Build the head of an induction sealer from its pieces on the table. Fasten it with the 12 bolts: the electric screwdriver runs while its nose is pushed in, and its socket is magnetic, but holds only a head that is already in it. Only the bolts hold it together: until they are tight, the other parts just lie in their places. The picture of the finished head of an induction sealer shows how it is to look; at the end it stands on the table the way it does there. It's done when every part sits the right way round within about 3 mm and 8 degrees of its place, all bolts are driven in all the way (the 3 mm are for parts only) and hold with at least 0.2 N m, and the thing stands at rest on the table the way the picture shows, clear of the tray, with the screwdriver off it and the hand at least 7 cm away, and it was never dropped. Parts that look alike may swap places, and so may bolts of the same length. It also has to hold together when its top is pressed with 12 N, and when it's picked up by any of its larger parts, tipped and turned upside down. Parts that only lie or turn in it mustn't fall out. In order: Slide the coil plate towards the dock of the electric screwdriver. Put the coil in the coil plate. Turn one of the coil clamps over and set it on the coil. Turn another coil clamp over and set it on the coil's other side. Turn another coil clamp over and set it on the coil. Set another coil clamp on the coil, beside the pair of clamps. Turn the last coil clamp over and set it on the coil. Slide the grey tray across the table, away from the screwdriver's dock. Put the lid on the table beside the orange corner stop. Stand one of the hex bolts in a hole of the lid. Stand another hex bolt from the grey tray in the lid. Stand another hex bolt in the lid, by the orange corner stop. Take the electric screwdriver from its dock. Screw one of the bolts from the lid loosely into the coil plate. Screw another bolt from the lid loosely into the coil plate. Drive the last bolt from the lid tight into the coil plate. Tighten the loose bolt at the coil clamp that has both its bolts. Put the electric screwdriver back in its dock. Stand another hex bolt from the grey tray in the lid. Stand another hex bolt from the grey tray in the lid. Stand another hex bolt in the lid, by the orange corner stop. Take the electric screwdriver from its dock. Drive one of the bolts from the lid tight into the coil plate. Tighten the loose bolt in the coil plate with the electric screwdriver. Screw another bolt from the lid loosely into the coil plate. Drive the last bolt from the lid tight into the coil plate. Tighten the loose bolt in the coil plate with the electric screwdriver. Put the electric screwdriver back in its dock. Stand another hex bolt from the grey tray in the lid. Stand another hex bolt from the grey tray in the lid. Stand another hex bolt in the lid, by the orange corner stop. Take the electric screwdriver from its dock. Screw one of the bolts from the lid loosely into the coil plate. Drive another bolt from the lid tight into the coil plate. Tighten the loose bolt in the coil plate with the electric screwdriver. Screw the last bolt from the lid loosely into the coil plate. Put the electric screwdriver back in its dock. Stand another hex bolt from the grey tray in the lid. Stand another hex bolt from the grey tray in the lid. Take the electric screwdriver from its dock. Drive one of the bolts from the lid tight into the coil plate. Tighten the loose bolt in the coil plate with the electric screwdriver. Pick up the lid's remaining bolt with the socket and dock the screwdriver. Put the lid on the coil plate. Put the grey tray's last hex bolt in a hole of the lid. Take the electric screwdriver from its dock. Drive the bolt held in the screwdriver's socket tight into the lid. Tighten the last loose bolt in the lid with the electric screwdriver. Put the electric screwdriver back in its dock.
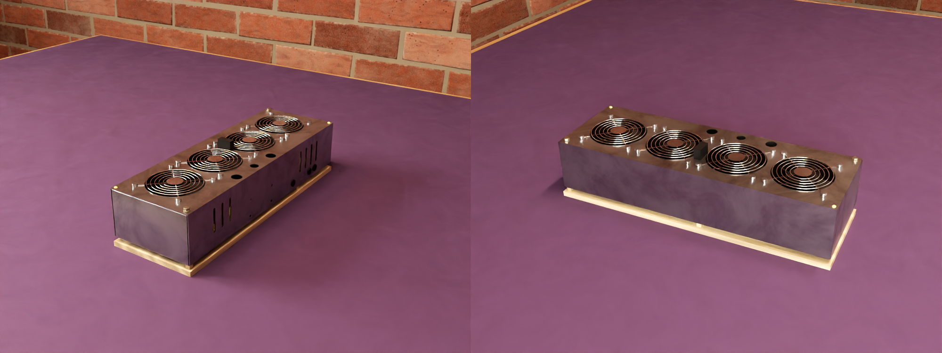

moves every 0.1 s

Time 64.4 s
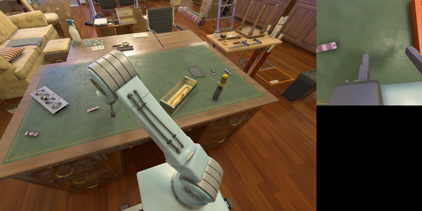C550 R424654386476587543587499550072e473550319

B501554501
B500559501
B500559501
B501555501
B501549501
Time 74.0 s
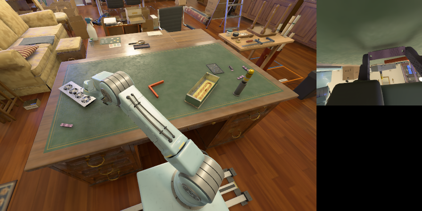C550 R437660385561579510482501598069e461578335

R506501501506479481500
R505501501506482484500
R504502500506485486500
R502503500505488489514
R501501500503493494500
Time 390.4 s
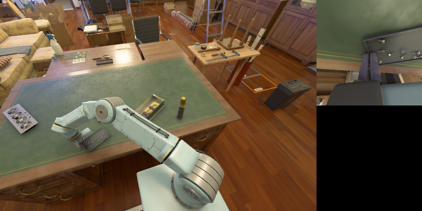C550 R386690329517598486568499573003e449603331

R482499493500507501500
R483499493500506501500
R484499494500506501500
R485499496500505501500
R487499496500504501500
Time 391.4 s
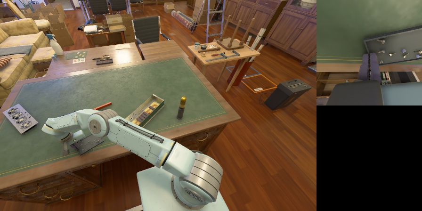C550 R375690326514598484578499562003e443612322

R496499498
hold
hold
hold
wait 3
R499499499
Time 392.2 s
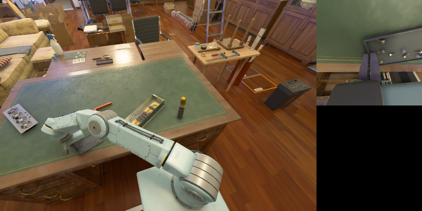C550 R374690326514598484579499562002e443612322

R500499500 B500502500
R501499500 B500503500
R502499500 B500504500
R503499500 B500504500
R504499501 B500505500
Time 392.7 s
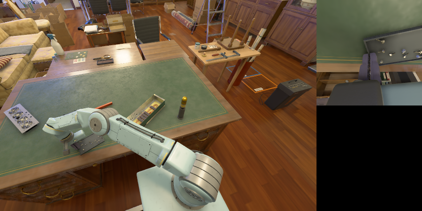C550 R376690327514598484579499562002e444610324

R505499501 B500506500
R506499501 B500508500
R507499502 B500509500
R508499502 B500510500
R508499502e507496511 B500510500
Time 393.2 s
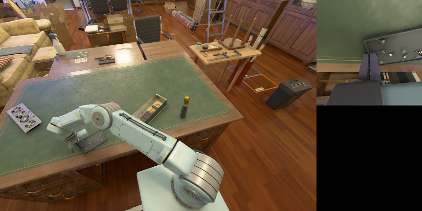C550 R380690328514598484579499562002e447606328

R509499502 B500511500
R510499502 B500511500
R511499503 B500512500
R511499503 B500513500
R512499503 B500514500
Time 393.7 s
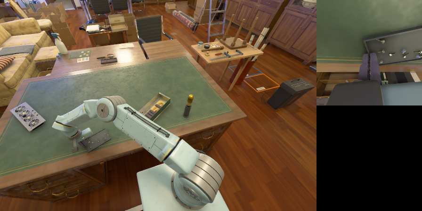C550 R386689330514598484579499562002e451602333

R513499503 B500515500
R513499504 B500515500
R513499504 B500515500
R514499504 B500516500
R514499504 B500516500
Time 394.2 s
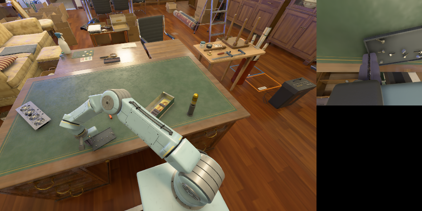C550 R393689332514598484579499562002e456597338

R514499504 B500516500
R515499504 B501517500
R515499504 B501517500
R515499505 B500517500
R515499505 B499517500
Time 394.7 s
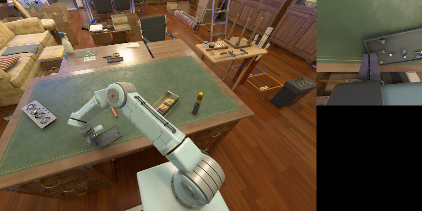C550 R402689335514598484579499562002e461592343

R515499504 B500518500
R515499503e511496511 B501517500
R515499505 B500517500
R515499505 B500517500
R515499504 B500517500
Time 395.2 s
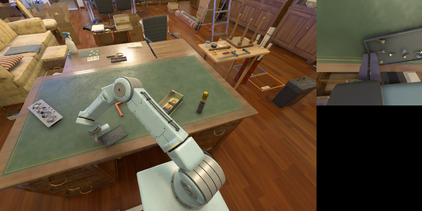C550 R411690338514598484579499562002e468589348

R514499504 B500516500
R513499504 B500516500
R513499504 B500515500
R513499504 B500515500
R513499504 B500514500
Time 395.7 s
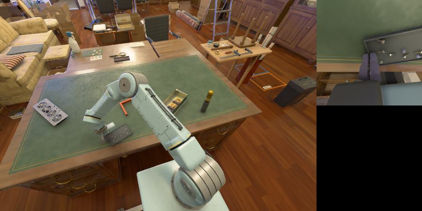C550 R419690341514598484579499562002e473586351

R512499503 B500514500
R511499503 B500513501
R511499503 B500513500
R510499503 B500512500
R509499503 B500511500
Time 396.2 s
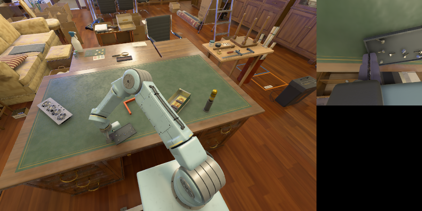C550 R426690343514598484579499562002e477583353

R508499502 B500510500
R507499502 B500509500
R506499502 B500508500
R505499501 B501507500
R505499501 B501507500
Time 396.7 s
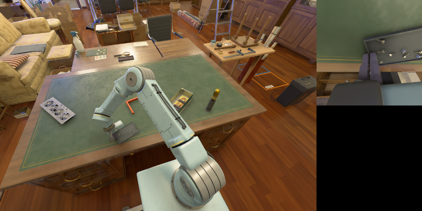C550 R430690344514598484579499562002e480582354

R504499502 B499506500
R503499501 B499505500
R502499500 B501503500
B501502500
R500499501
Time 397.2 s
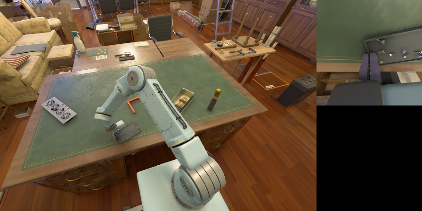C550 R431690344514598483579499562002e481581355

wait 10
R500497500
hold
R500498500
hold
hold
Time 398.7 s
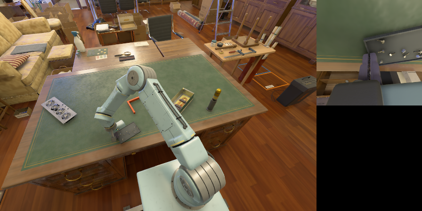C550 R432690344514598484579499562002e481581355

hold
R499499501500501500500
R498499500500502500500
R496499500500502500500
R494499499500503500500
R492499498500503500500
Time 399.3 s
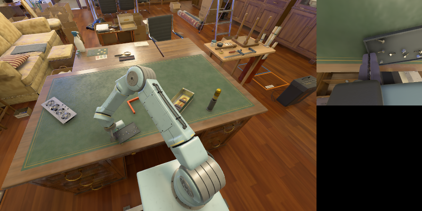C550 R431690345514598483580499560002e480581355

R489499497500504500500
R486499497500505501500
R485499497500505501500
R484498497500506500500
R482499496500506500500
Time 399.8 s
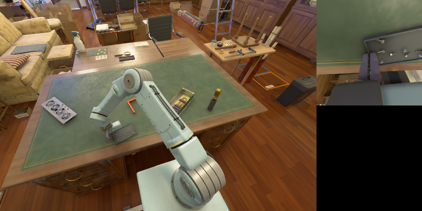C550 R424690344513598483585498552003e476583353

R480499496499506501500
R480499497499506501500
R479499496500506501500
R480500496500505500500
R479501497500505500500
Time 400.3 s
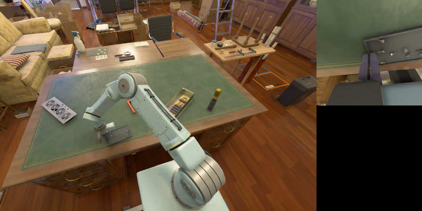C550 R415690342511598481590498543003e471587350

R477501497500505501500
R476500497500505502500
R479500496500504501500e490512496
R479500496500504501500
R479500497500504501500
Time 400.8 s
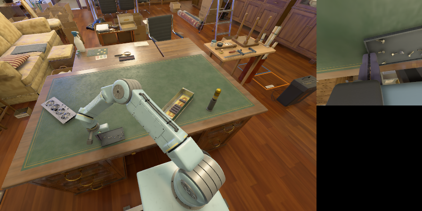C550 R404690341509598480594498535003e465592347

R479500496500504501500
R479500496500503502500
R479500497500503501500
R480500497500503501500
R482500497500502501500
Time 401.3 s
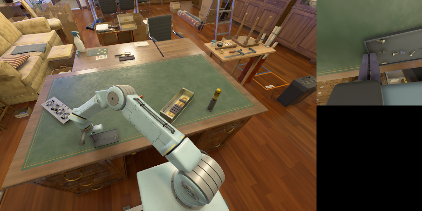C550 R396690340508598480595498530003e460596343

R484499497500502501500
R484499497
R486499498500501501500
R490499498
R492498498500501501500
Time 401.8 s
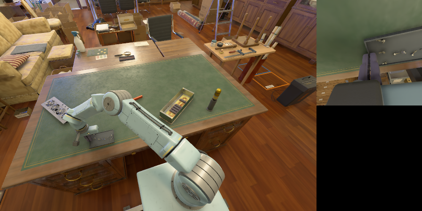C550 R389690339507598480596498528003e456600339

R493498499
R496499500500501500500
R497499500
hold
hold
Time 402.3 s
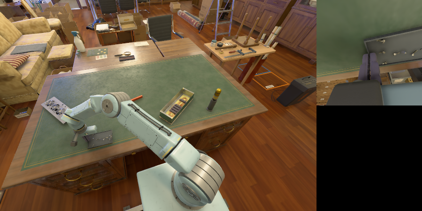C550 R387690339507598480596499527002e455601338

hold
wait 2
R499501500500500500514
R499501500500500500506
hold
R501502500
